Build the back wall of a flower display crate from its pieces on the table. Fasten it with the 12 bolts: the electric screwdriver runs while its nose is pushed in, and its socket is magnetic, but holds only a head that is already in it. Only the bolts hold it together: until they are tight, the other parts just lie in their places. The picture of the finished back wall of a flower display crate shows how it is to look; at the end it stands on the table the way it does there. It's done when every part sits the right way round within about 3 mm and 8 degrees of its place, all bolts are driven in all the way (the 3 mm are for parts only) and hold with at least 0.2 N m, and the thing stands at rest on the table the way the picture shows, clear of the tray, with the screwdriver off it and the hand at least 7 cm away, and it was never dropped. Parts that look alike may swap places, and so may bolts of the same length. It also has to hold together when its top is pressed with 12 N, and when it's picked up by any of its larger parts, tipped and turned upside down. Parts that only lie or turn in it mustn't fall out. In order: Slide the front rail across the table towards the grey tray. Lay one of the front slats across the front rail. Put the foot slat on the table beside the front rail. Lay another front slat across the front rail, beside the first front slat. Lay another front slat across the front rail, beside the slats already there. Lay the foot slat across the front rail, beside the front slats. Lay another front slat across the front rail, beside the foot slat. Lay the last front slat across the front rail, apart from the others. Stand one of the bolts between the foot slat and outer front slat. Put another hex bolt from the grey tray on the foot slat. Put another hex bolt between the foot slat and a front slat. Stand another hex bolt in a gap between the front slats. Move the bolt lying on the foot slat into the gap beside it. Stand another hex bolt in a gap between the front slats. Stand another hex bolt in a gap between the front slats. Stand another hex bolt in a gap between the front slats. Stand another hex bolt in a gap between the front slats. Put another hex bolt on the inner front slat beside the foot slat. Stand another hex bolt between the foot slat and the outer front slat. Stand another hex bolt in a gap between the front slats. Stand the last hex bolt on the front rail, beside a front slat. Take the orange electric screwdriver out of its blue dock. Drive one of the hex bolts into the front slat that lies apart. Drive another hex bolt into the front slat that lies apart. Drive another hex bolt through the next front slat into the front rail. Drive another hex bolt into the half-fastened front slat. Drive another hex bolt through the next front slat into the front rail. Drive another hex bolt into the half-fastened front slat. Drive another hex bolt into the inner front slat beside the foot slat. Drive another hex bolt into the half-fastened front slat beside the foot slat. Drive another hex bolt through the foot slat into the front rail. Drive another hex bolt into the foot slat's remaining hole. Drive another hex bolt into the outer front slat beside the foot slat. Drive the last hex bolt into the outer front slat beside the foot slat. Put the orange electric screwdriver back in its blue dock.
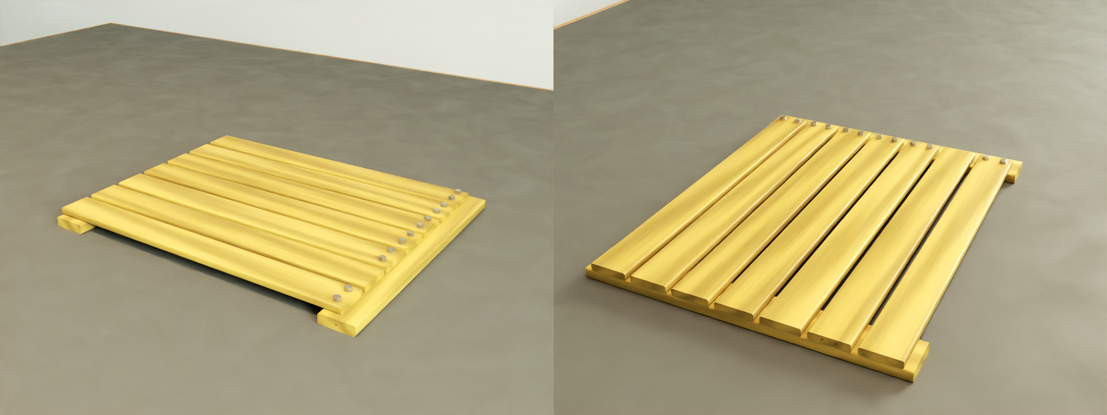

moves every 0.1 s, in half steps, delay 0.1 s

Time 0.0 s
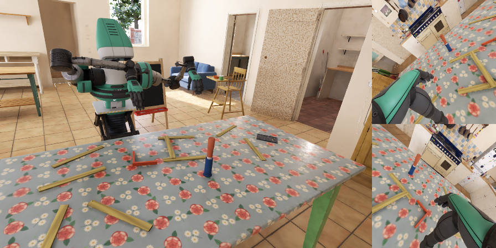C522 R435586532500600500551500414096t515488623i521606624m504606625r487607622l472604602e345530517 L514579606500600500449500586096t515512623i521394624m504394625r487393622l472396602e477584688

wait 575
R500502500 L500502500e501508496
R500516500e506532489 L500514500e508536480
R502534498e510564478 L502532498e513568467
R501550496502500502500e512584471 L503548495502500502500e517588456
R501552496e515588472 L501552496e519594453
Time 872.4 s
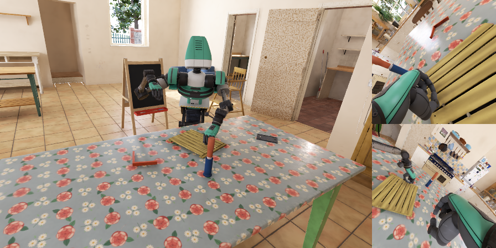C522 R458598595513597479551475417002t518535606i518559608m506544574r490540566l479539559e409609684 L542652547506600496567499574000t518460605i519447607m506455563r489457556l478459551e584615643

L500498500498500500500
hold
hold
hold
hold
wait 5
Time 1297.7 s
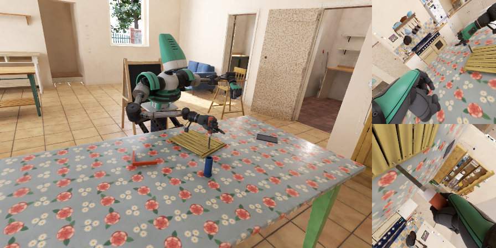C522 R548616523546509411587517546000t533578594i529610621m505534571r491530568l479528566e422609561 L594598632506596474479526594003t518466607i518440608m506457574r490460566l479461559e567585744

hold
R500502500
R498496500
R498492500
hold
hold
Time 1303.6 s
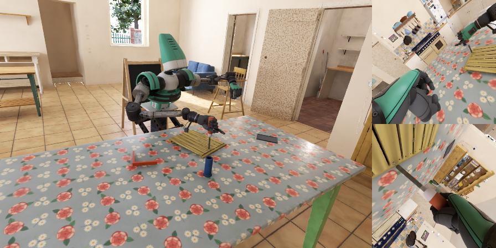C522 R548616523546509411587517546000t533578595i529610621m505534571r491530568l479528566e422608560 L594598632506596474479526594003t518466607i518440608m506457574r490460566l479461559e567584744

hold
hold
Rt500503498
hold
hold
Rt500503497
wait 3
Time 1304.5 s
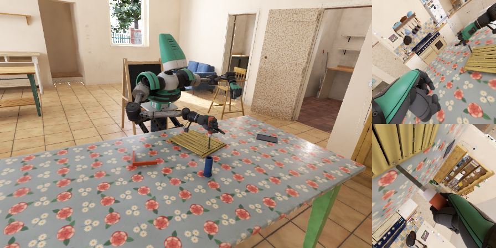C522 R548616523546509411587517546000t533578595i529610621m505534571r491530568l479528566e422608560 L594598632506596474479526594003t518466607i518440608m506457574r490460566l479461559e567584744

R500496502t499503497
R500492502
R498492502
hold
R498498502
R500502500
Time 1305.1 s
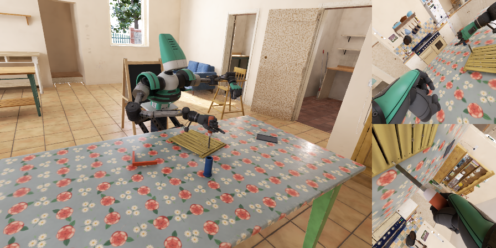C522 R548615523546509411587518546000t533578594i529610621m505534571r491530568l479528566e422608560 L594598631506596475479526594003t518466607i518440608m506457574r490460566l479461559e567584744

R500504500
R500504500
R498504502l498512481
R498504502
hold
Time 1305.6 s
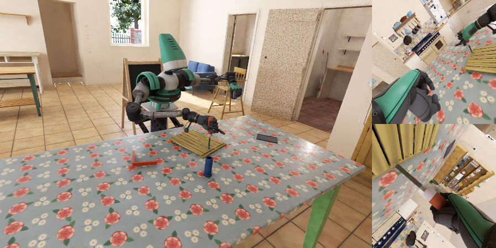C522 R548617523546508411587518546000t533578594i529610621m505534571r491530568l479528566e422608560 L594598631506596475479526594003t518466607i518440608m506457574r490460566l479461559e567584744

hold
hold
hold
Rt499503498
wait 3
R500500500l499513481
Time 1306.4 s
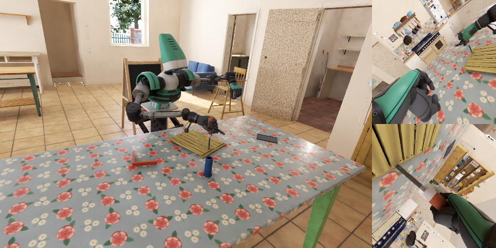C522 R548617523546508411587518546000t533578595i529610621m505534571r491530568l479528566e422609561 L594598631506596475479526594003t518466607i518440608m506457574r490460566l479461559e567584744

R500504500
R498508502
R498508500t500503497
R498512500
R500516500
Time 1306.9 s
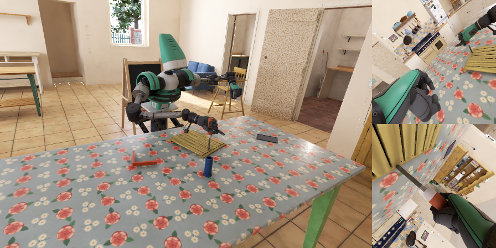C522 R548618523546508411587517546000t533578595i529610621m505534571r491530568l479528566e422609561 L594598631506596474479526594003t518466607i518440608m506457574r490460566l479461559e567584744

R500514500
R500514500
hold
hold
hold
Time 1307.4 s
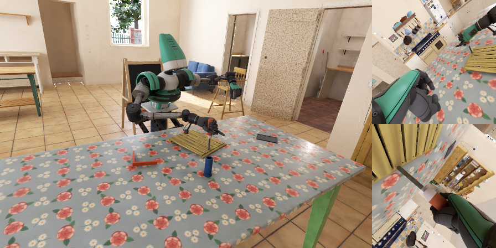C522 R548619523546509412587517547000t533578594i529610621m505534571r491530568l479528566e422610561 L594598632506596474479526594003t518466607i518440608m506457574r490460566l479461559e567584744

hold
hold
hold
hold
hold
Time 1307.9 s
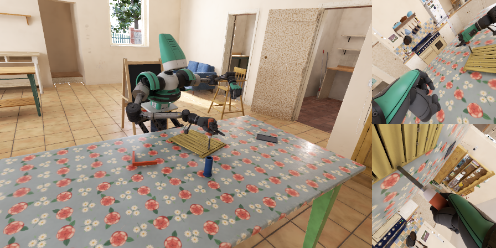C522 R548619523546509412587517547000t533578594i529610621m505534571r491529568l479528566e422610561 L594598632506596474479526594003t518466607i518440608m506457574r490460566l479461559e567584744

Rr499513483
hold
Rt499503498
R498512500
Rr498513484
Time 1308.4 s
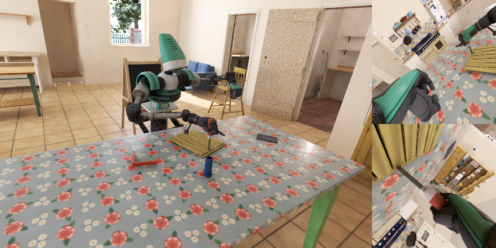C522 R548619523546509412587517547000t533578595i529610621m505534571r491529567l479528566e422610561 L594598632506596474479526594003t518466607i518440608m506457574r490460566l479461559e567584744

hold
Rl498512481
Rt500503497m501510484
hold
hold
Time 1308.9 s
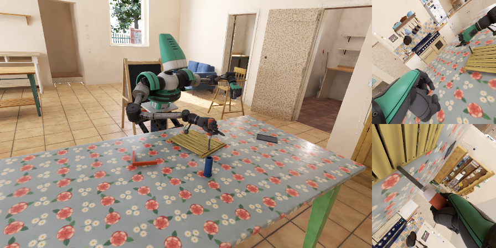C522 R548619523546509412587517547000t533578595i529610621m505534571r491529567l479528566e422610561 L594598632506596474479526594003t518466607i518440608m506457574r490460566l479461559e567584744

R500512502
Rr499514485
hold
Rm500510484
Rl499512481
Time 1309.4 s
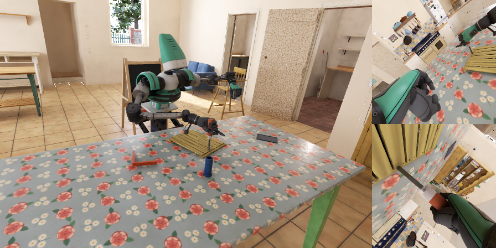C522 R548620523546509412587517547000t533578595i529610621m506534571r491529567l478528566e422610561 L594598632506596474479526594003t518466607i518440608m506457574r490460566l479461559e567584744

hold
R498512500
hold
hold
hold
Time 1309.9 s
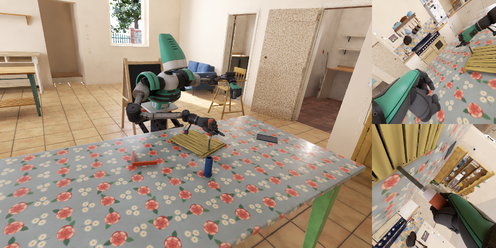C522 R548620523546509412587517547000t533578595i529610621m506534571r491529567l479528566e422610561 L594598632506596474479526594003t518466607i518440608m506457574r490460566l479461559e567584744

hold
R500512500l499513481
Rr498514485
hold
hold
